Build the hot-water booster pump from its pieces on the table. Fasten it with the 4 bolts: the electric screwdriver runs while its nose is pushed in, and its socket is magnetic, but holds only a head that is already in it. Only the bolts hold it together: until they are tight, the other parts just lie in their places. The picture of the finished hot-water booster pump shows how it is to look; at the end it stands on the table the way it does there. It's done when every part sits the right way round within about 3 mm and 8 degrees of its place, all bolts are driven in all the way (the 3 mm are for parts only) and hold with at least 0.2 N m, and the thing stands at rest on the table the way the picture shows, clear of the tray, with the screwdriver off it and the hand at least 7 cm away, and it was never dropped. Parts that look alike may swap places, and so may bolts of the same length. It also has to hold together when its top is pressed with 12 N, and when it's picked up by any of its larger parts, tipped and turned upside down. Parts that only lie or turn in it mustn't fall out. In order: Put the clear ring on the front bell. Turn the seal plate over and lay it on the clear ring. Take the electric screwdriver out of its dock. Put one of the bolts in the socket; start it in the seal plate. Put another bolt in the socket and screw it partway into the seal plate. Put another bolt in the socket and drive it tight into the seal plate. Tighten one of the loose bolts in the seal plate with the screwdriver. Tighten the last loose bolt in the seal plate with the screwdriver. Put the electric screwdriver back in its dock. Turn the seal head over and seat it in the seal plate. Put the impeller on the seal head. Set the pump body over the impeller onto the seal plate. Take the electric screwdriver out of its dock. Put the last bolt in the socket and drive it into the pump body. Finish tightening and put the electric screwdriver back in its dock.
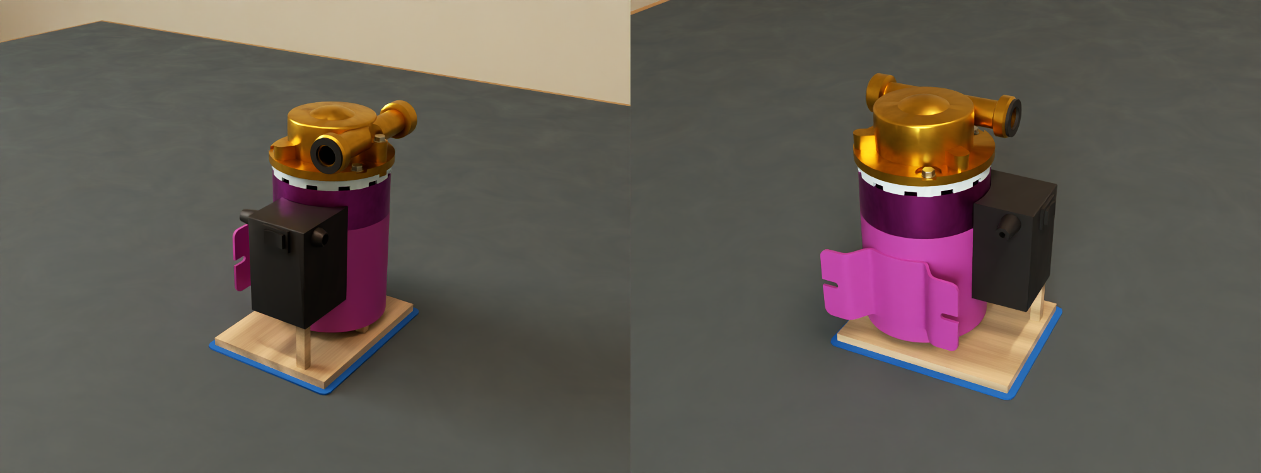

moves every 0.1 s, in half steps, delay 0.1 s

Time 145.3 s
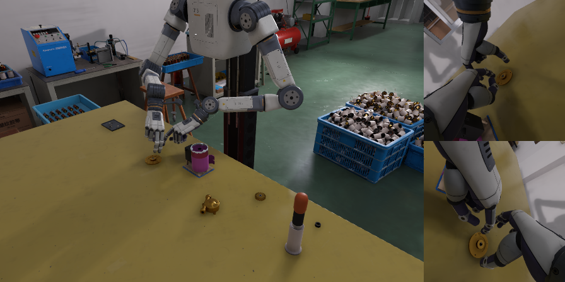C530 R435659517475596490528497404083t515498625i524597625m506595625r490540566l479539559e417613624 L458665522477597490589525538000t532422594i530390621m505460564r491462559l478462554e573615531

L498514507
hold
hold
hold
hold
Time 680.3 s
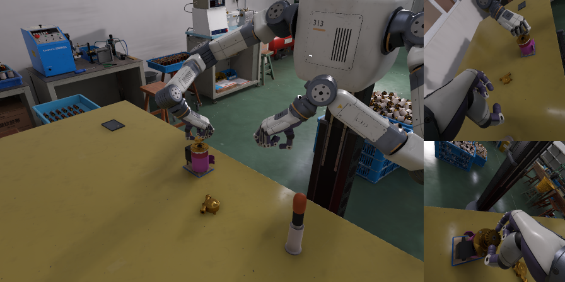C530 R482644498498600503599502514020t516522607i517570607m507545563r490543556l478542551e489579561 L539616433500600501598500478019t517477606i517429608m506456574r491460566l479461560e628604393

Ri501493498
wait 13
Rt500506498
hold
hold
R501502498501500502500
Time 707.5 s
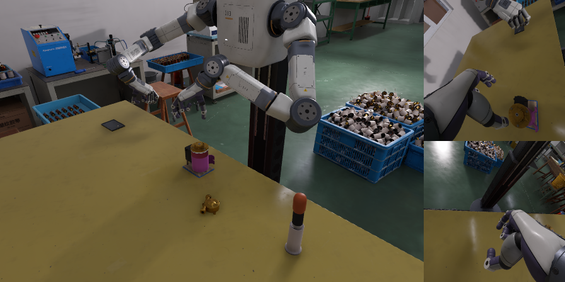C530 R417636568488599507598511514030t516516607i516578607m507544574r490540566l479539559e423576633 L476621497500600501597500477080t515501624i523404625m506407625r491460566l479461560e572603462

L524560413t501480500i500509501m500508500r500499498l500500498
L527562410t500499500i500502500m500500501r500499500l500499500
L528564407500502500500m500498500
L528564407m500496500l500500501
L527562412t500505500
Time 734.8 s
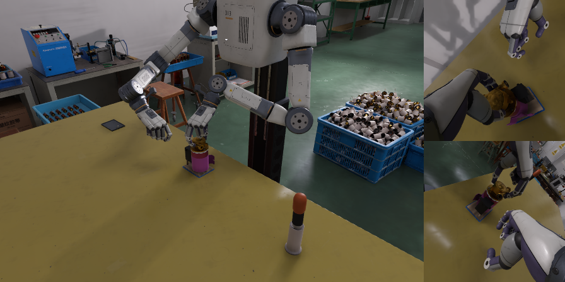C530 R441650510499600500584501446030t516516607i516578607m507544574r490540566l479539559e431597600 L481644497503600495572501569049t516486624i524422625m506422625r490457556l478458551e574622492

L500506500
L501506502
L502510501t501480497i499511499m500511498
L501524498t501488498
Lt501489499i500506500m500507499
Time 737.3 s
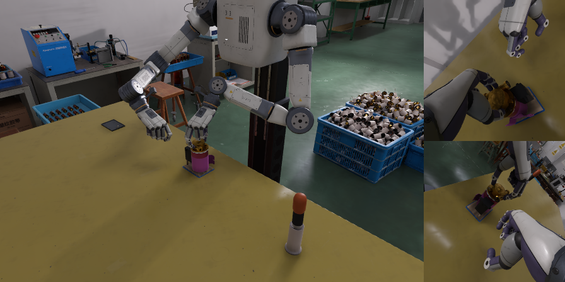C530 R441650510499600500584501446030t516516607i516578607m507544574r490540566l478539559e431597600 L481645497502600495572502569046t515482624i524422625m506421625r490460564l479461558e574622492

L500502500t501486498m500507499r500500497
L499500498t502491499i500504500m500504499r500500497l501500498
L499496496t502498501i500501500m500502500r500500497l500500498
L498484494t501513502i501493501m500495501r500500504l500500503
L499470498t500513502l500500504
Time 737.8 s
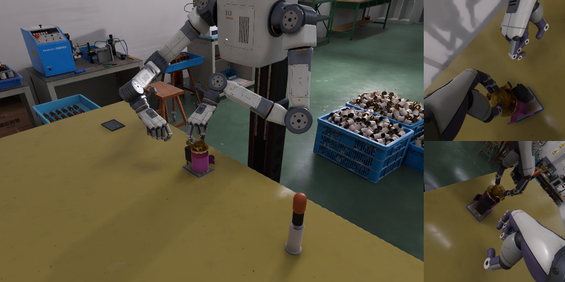C530 R441650510499600500584501446030t516516607i516578607m507544574r490540566l478539559e431597600 L481642498503600496572500569032t515474623i523428625m506426624r491460561l479461555e573622493

L501506502500500500500t500510501
Lt500503500
hold
hold
hold
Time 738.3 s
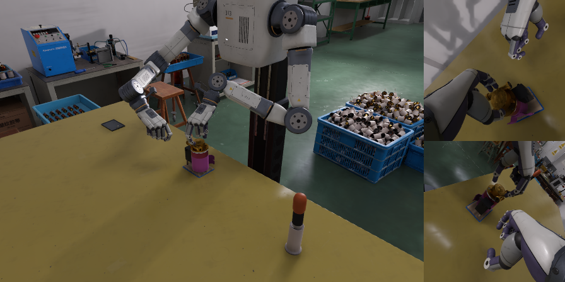C530 R441650510499600500584501446030t516516607i516578607m507544574r490540566l478539559e431597600 L481642498503600496572500569048t515485624i524422626m506422625r490460566l479461559e573622493

R500502500
hold
hold
hold
hold
hold
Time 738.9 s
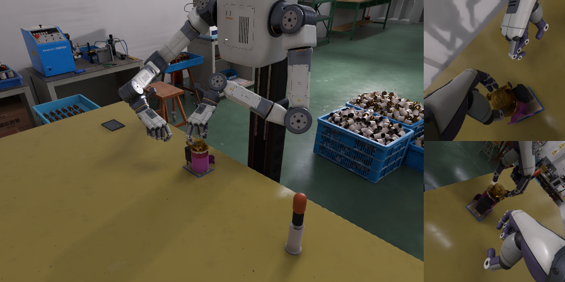C530 R441650510499600500584501446030t516516607i516578607m507544574r490540566l478539559e431597600 L481642498503600496572500569048t515485624i524422626m506422625r490460566l479461559e573622493

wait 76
Lt500502500i500498500m500498500
Lt500512500i500488500m500488500
hold
hold
hold
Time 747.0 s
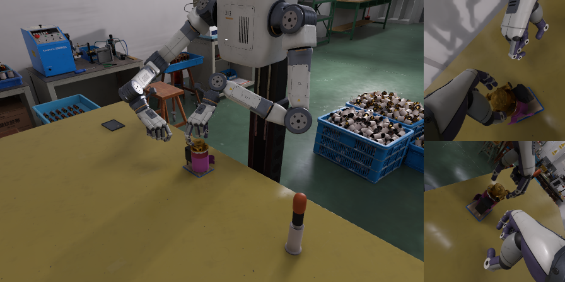C530 R441650510499600500584501446030t516516607i516578607m507544574r490540566l478539559e431597600 L481642498503600496572500569069t515495624i524411626m506411625r490460566l479461559e573622493

hold
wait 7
L499504498504504499500
L497508497509508495500
L496512493511510495500
L496512495509508495500
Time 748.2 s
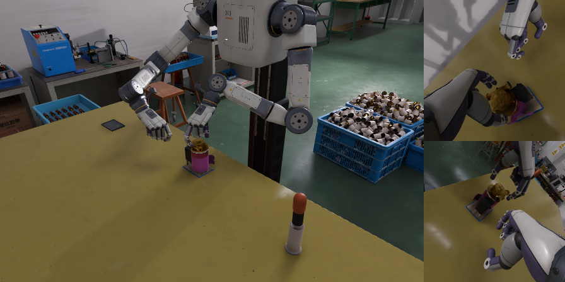C530 R441650510499600500584501446030t516516607i516578607m507544574r490540566l478539559e431597600 L481643498505600499574498567072t515497624i524410626m506410625r490460566l479461559e573621492

L497512497505506496500
L498512499505506496500
L499510498
L500508500
L501506502
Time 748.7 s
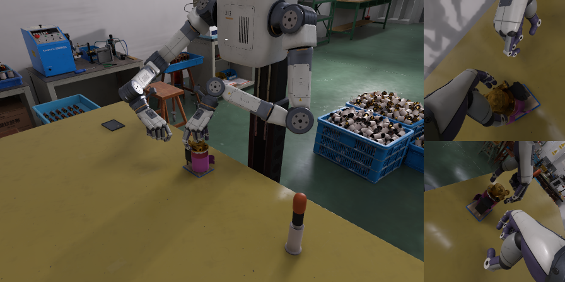C530 R441650510499600500584501446030t516516607i516578607m507544574r490540566l478539559e431597600 L481646497508600504578491563072t515497624i524410626m506410625r490460566l479461559e573621490

hold
hold
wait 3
L501500498
hold
hold
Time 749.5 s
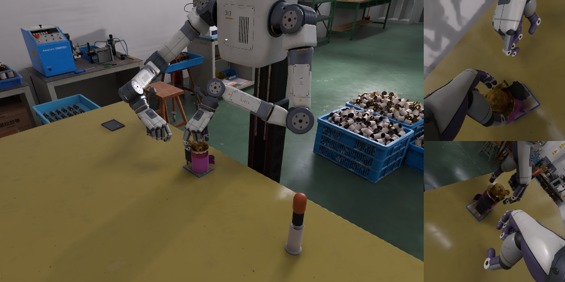C530 R441650510499600500584501446030t516516607i516578607m507544574r490540566l478539559e431597600 L481647497508600504577491563072t515497624i524410626m506410625r490460566l479461559e573621491

hold
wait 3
Lt500487500i500511500m500512500
hold
Lt500488500i500511500m500512500
Lt500499500i499500500m500501500
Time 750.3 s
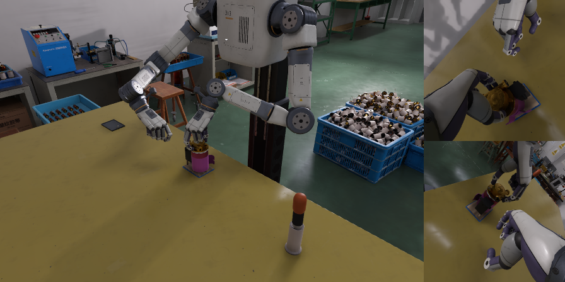C530 R441650510499600500584501446030t516516607i516578607m507544574r490540566l478539559e431597600 L481647497508600504577491563052t515487624i525420626m506420625r490460566l479461559e573621491

Lt500497500i499501500m500501500r500500498l500500498
Lm500502500
Lr500500497l501500497
hold
Lt500496500i499502500r499499498
Ll500499499
hold
Lt500494499i499503499m501504499
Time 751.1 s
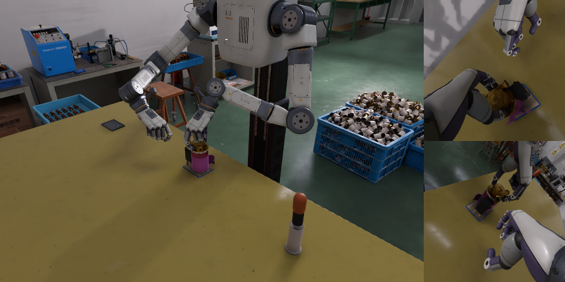C530 R441650510499600500584501446030t516516607i516578607m507544574r490540566l478539559e431597600 L481646497508600504577491563050t515486625i524420626m506421625r490459562l478460556e573621491

Lt500488498i499507499m501507498r500500499
Lt501480497i499510499m500511498r500499498l501500498
Lt501478496i499511499m500511498r500500497l501499498
Lt502478496i498511499m500511498l501499498
L501502502t502477495i498511498m501511498r500499497l500499498
L501498502i498510499r500499497
L502496501l500499498
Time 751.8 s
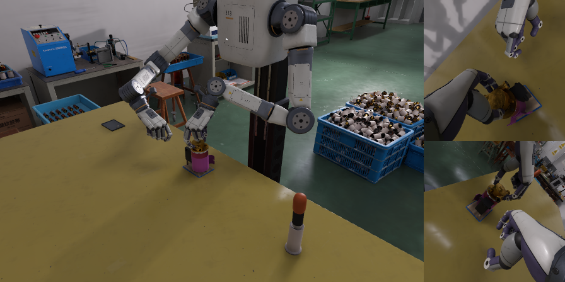C530 R441650510499600500584501446030t516516607i516578607m507544574r490540566l478539559e431597600 L480644497506600503578494563041t514482624i524426624m506425624r490458558l478459553e572621490

L502492499t503483497i499505500m500507499r500499498
L501490498t501499501i500500501m500500501
L500482500t499517504i501493501m500491503r500502510l501503508
L500480500l501502505
L502504501
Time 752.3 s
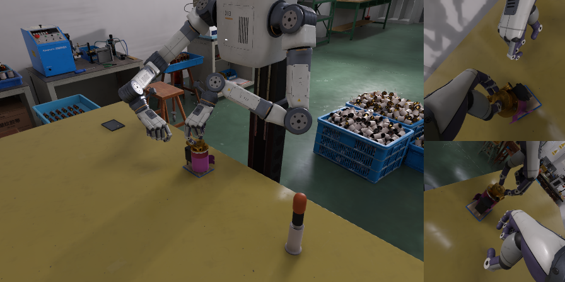C530 R441650509499600500584501446030t516516607i516578607m507544574r490540566l478539559e431597600 L481640497508600504577491563031t516474624i523428625m506428625r490459561l478460555e570621490

Ll500501503
Lt500502500l500501503
hold
hold
hold
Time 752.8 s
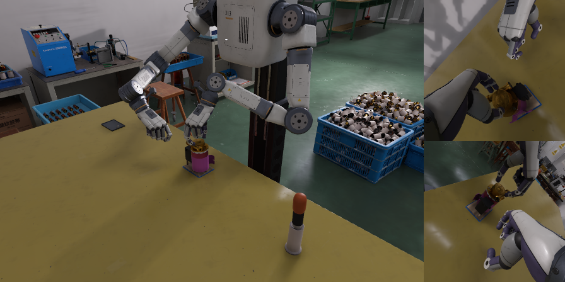C530 R441650509499600500584501446030t516516607i516578607m507544574r490540566l479539559e431597600 L481641497508600504577491563042t515481624i524425625m506424626r490460566l478461560e571621490

hold
hold
hold
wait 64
Lt500507500i500493500m500493500
Lt500515500i500485500m500485500
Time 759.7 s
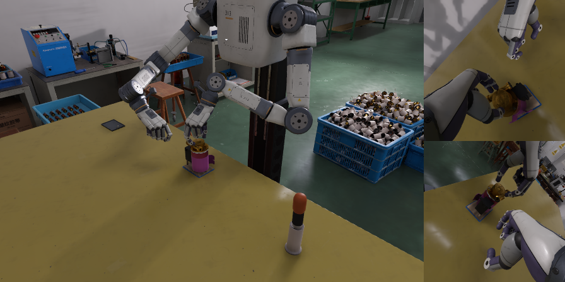C530 R441650510499600500584501446030t516516607i516578607m507544574r490540566l479539559e431597600 L481641497508600504577491563044t515483624i524424625m506423626r490460566l478461560e571621490

hold
hold
hold
hold
hold
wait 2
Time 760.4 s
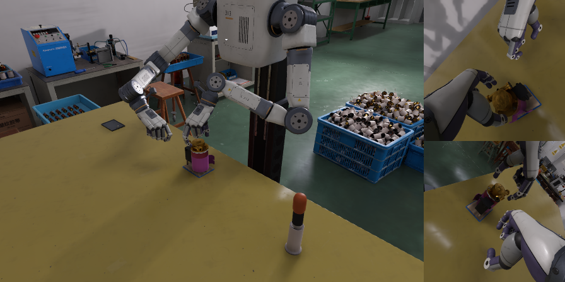C530 R441650510499600500584501446030t516516607i516578607m507544574r490540566l479539559e431597600 L481641497508600504577491563072t515497624i524410625m506410626r490460566l478461560e571621490

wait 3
L500502500499498502500
L503506503498496507500
L506510507496494509500
L508510506494494510500
L505512503496494507500
L502512501497496505500
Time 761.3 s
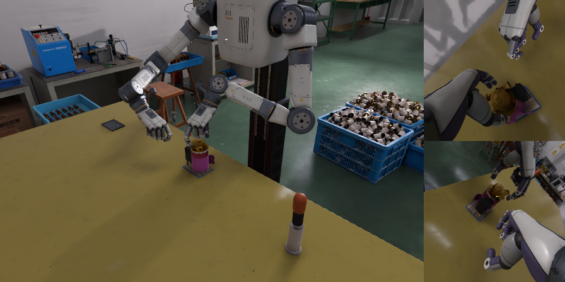C530 R441650510499600500584501446030t516516607i516578607m507544574r490540566l479539559e431597600 L482643498502600501575498566072t515497624i524410625m506410626r490460566l478461560e576621492

L501512502
L502512499
L502510499
hold
hold
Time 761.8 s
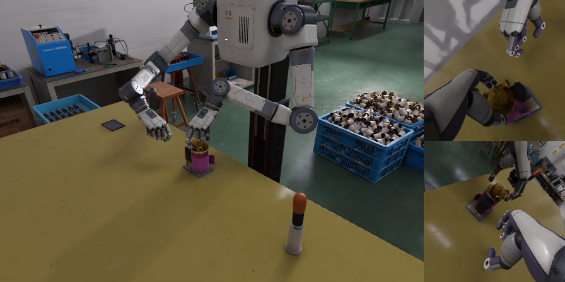C530 R441650510499600500584501446030t516516607i516578607m507544574r490540566l479539559e431597600 L482646498500600500574500567072t515497624i524410625m506410626r490460566l478461560e578622493

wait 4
L502500501
L503500503
L503502503
L503500503
hold
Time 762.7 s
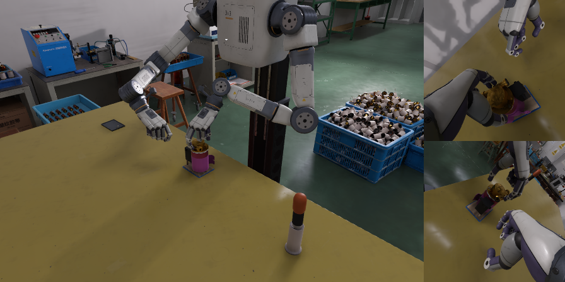C530 R441650510499600500584501446030t516516607i516578607m507544574r490540566l478539559e431597600 L483646498500600500574500567072t515497624i524410625m506410626r490460567l478461560e578622493

L502500501
L503500503
hold
L501500504500498500500
L501502502
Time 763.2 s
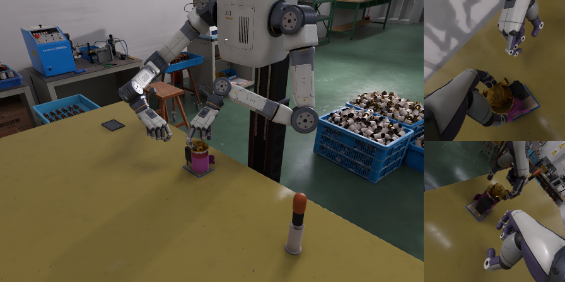C530 R441650510499600500584501446030t516516607i516578607m507544574r490540566l478539559e431597600 L483645499500600500574500567073t515497624i524409625m506408625r490460567l478461560e579622494

L502502501500500500500
L502504501
hold
hold
hold
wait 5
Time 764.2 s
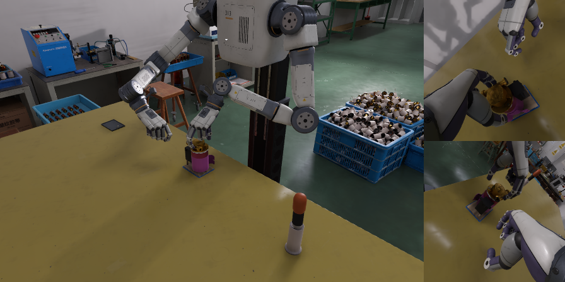C530 R441650510499600500584501446030t516516607i516578607m507544574r490540566l478539559e431597600 L483646499499600500574500567074t515497624i524409625m506408625r490460567l478461560e579622494

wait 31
L497502497
L492502494
L492504492
L492506494
L495508495
L498506499
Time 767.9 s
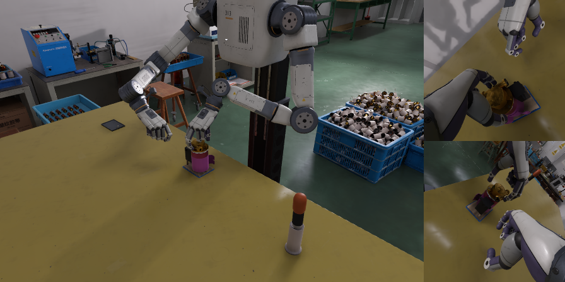C530 R441650510499600500584501446030t516516607i516578607m507544574r490540566l478539559e431597600 L482647498500600500574500567072t515497624i524410625m506409626r490460566l478461560e578622494

hold
hold
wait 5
L501500502
L502500501
L503500503
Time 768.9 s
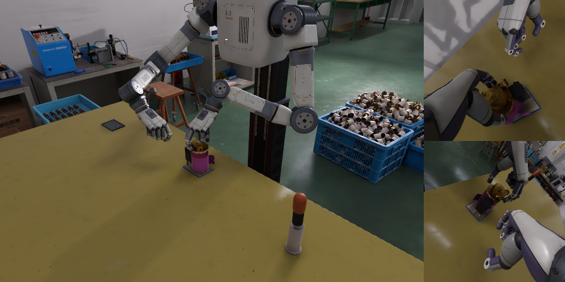C530 R441650510499600500584501446030t516516607i516578607m507544574r490540566l479539559e431597600 L482647498500600500574500567072t515497624i524410625m506409626r490460566l478461560e578622494

hold
L502500501
L502500501
L504500501
hold
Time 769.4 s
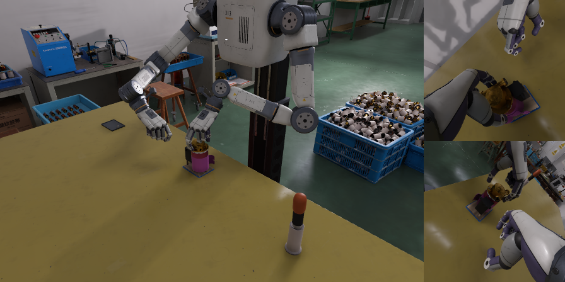C530 R441650510499600500584501446030t516516607i516578607m507544574r490540566l478539559e431597600 L482647498500600500574500567073t515497624i524409625m506409626r490460567l478461560e579622494

hold
L502502499
L502502501
hold
hold
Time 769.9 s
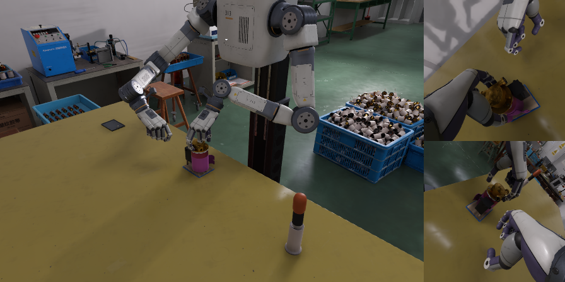C530 R441650510499600500584501446030t516516607i516578607m507544574r490540566l478539559e431597600 L483647498500600500574500567073t515497624i524409625m506409626r490460567l478461560e579622494

L501500502
hold
hold
hold
hold
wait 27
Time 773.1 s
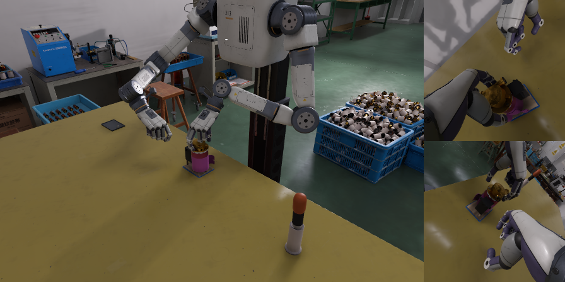C530 R441650510499600500584501446030t516516607i516578607m507544574r490540566l478539559e431597600 L483647499500600500574500567073t515497624i524409625m506409626r490460567l478461560e579622494

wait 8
L501500502
hold
L501500504
hold
hold
hold
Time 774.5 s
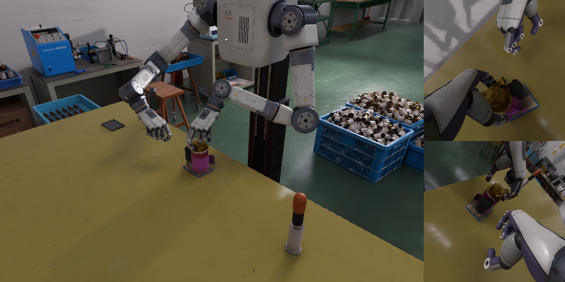C530 R441650510499600500584501446030t516516607i516578607m507544574r490540566l478539559e431597600 L483647499500600500574500567073t515497624i524410625m506409625r490460567l478461560e579622494

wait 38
L499496498
L492488494
L490474492
L492458494e475498486
L497450497
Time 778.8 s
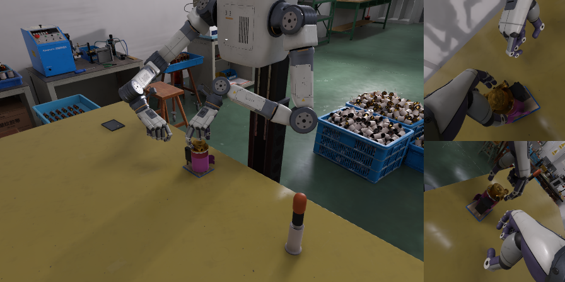C530 R441650510499600500584501446030t516516607i516578607m507544574r490540566l478539559e431597600 L482643498500600500574500567072t515497624i524410625m506409626r490460566l478461560e576622493

L499448498
R500500500 L499454498
L499466498
L498478501
hold
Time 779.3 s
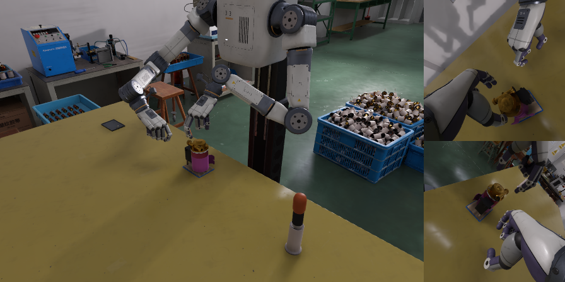C530 R441650510499600500584501446030t516516607i516578607m507544574r490540566l478539559e431597600 L482633498500600500574500567072t515497624i524410625m506409626r490460566l478461560e571622492

L500496500
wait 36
Lt506497501i500501500
Lt530482500i500504496m500502497r500499504l500500501
Lt551455487i499508488m499503494r499494516l499498508
Lt549432469i499510484m499505489r497480531l495491519
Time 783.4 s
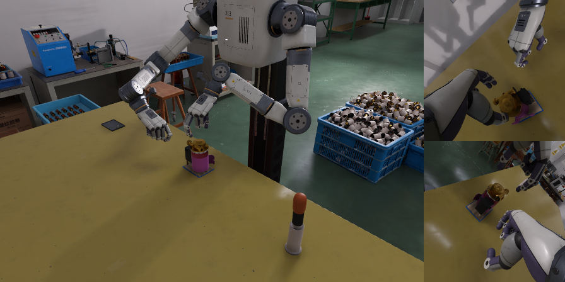C530 R441650510499600500584501446030t516516607i516578607m507544574r490540566l478539559e431597600 L482632498500600500574500567061t533488626i524413623m506411624r490460569l478461560e571622492

Lt522426457i500505487m499504489r497469532l491480525
Lt501449466i500498493r497472520l489475522
Lt493473480i500498495m500501496r500483508
Lt495491494r500489504l498489504
Lt496496498i500501498l499495501
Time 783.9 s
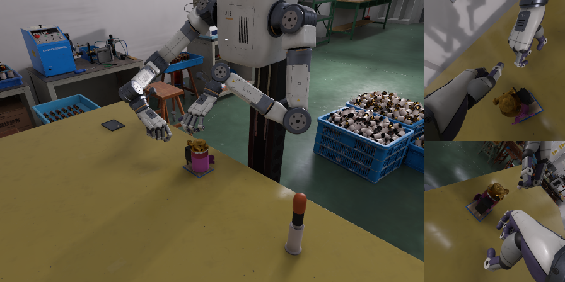C530 R441650510499600500584501446030t516516607i516578607m507544574r490540566l478539559e431597600 L482632498500600500574500567000t568407580i523419606m505416611r487427604l469434590e571622492

Lt497498500l499498501
hold
hold
hold
R499498502500502500500 L502500499500502500500
R493488512500508500500 L511498495500508500500
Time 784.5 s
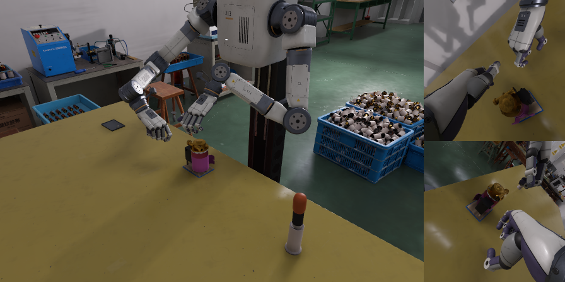C530 R441650510499600500584501446030t516516607i516578607m507544574r490540566l478539559e431597600 L482632498500600500574500567000t564404580i523420605m505416611r487422606l468431591e571622492

R485478527500516500500 L523496487500514500500
R477470544500526500500 L535492482500522500500
R471466554500532500500 L542490480500528500500
R469462562500536500500 L547490477500532500500
R470460564500538500500 L549494476500534500500
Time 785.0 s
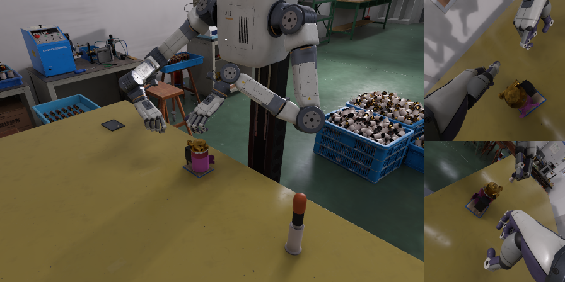C530 R435643521499600500570501428030t516516607i516578607m507544574r490540566l478539559e429594616 L490630493500600500586500550000t564404580i523420605m505416611r487422606l468431591e584617483

R469460567500538500500 L551494474500536500500e584444442
R468458565500538500500 L549492474500536500500
R468456565499538498500 L549490474500536500500
R466454565501540498500 L551490474502536499500
R468454565502538499500 L551490474502534499500
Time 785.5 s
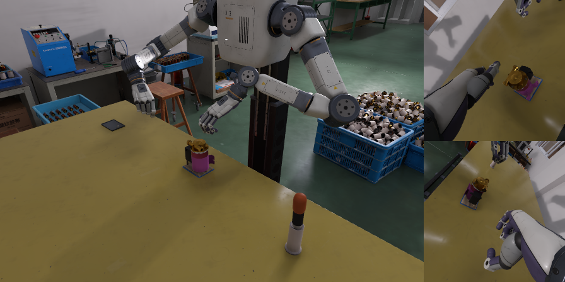C530 R427631538499600500541500409030t516516607i516578607m507544574r490540566l479539559e429583639 L503628487500600500598500521000t564404580i523420605m505416611r487422606l468431591e604600469

R473456559500536500500 L549492476500534500500
R474460557500534500500 L546492479501530502500
R475464553500532500500 L538492481500526500500
R477472544500526500500 L530494481502522499500
R481480536500522500500 L524496483502520499500
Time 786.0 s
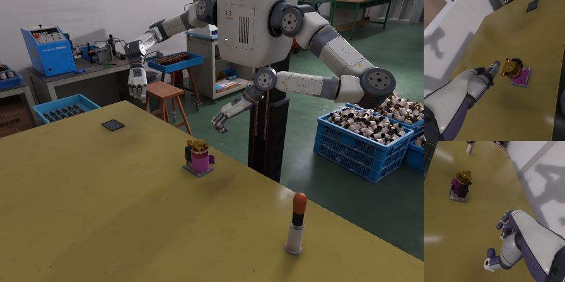C530 R421621552499600500513500401030t516516607i516578607m507544574r490540566l479539559e431566655 L514626481500600500600500495000t564404580i523420605m505416611r487422606l468432591e618578460

R485484527502518499500 L519496486500514500500
R491486521502512499500 L514496492500510500500
R495492512500506500500 L510498497
L504500499500502500500
hold
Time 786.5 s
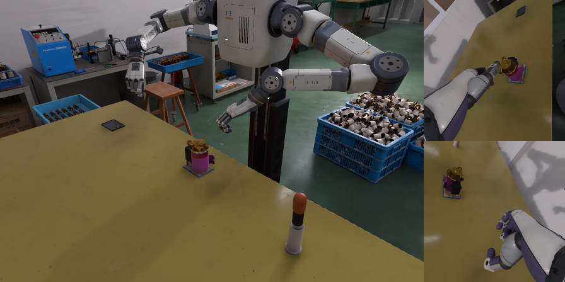C530 R419619556499600500504500400030t516516607i516578607m507544574r490540566l479539559e432558659 L517625479500600500599500487000t564404580i523420605m505416611r487422606l468432591e621570458

hold
hold
B500502500
B500508500
B500518500
